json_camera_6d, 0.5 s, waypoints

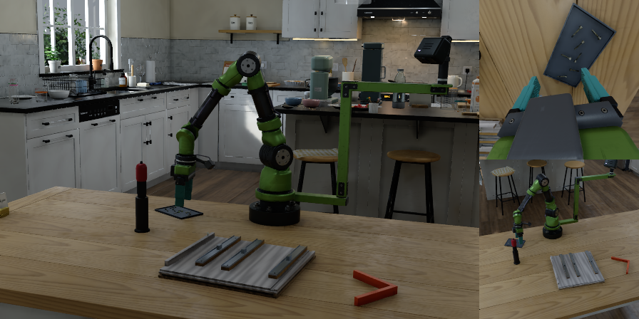R -188 134 2086, -8 98 19, 18 -17 97, 84. Camera 1327, 2 -98 -18
{"arm": {"position": [-0.188, 0.134, 2.086], "rotation": [-0.981, -0.107, 0.161, 0.178, -0.173, 0.969], "gripper": 0.084}}

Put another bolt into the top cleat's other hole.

{"arm": {"position": [-0.193, 0.120, 2.093], "rotation": [-0.725, -0.194, 0.661, 0.686, -0.120, 0.717], "gripper": 0.030}}
